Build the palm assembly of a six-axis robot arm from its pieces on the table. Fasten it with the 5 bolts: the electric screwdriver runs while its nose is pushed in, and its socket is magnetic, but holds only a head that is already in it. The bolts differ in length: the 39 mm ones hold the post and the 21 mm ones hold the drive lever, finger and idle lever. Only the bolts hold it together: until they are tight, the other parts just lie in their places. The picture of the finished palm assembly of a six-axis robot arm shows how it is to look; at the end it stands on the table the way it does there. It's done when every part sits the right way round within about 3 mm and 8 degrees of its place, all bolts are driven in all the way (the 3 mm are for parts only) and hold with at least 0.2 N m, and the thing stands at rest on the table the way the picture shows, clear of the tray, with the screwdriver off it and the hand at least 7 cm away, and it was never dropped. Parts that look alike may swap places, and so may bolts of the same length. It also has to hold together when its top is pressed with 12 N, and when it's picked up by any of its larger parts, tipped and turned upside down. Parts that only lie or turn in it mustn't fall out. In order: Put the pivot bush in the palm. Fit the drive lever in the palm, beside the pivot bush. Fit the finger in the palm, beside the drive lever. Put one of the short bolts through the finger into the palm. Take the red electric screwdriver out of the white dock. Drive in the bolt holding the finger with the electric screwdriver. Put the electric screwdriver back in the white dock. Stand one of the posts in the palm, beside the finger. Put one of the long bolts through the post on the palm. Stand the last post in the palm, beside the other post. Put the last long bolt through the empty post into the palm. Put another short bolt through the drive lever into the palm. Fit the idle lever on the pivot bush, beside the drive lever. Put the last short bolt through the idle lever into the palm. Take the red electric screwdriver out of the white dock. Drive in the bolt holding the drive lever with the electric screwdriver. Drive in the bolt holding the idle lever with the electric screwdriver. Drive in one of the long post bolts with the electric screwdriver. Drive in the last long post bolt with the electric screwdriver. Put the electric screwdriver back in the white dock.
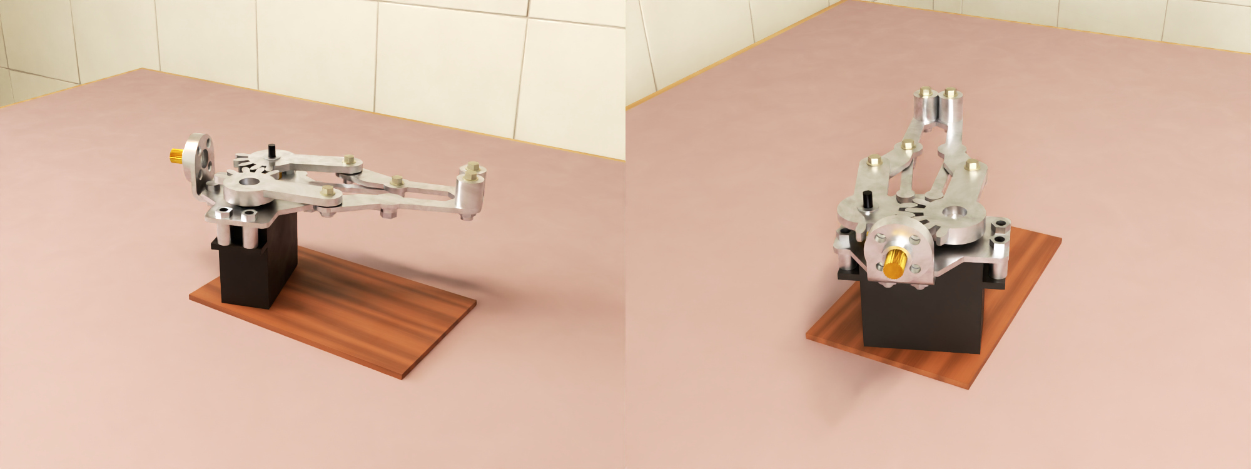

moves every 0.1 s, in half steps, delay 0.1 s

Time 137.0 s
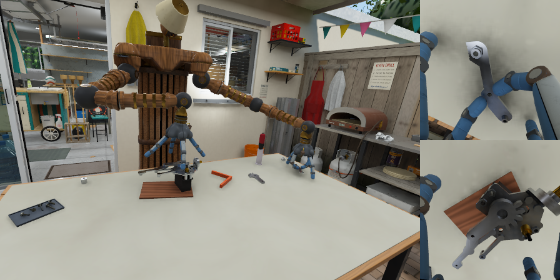C516 R465590493491599496541500409195t500390679i646500658m500609679r356500660e366521484 L658624565501600500405501468021t500519662i615500677m501479663r384500677e589532642

Lt500495497
Lm500512491
hold
hold
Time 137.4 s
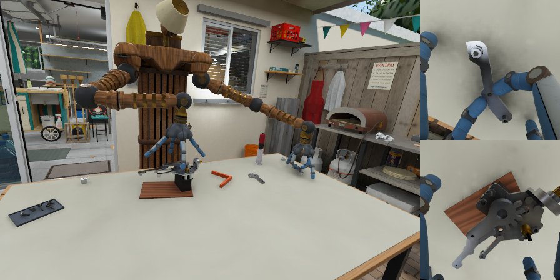C516 R465590493491599496541500409195t500390679i646500658m500609679r356500660e366521484 L658624565501600500405501468021t500520663i615500677m501479662r384500677e589532642

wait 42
Lm499512491
hold
hold
Lm501512491
